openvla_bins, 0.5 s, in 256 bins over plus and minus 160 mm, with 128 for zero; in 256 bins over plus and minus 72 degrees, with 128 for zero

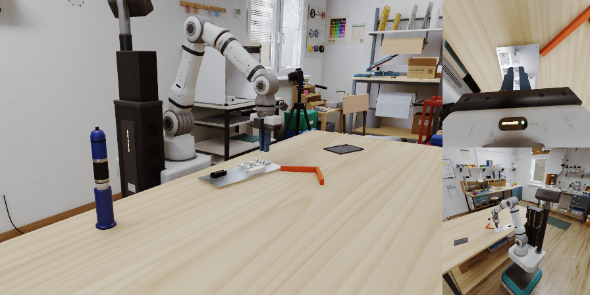R 156 2 1233, 0 97 25, 64 20 -74, 11. Base. Camera 1147, 0 -97 -25

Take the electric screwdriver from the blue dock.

128 128 128 128 128 128 26 117 128 128
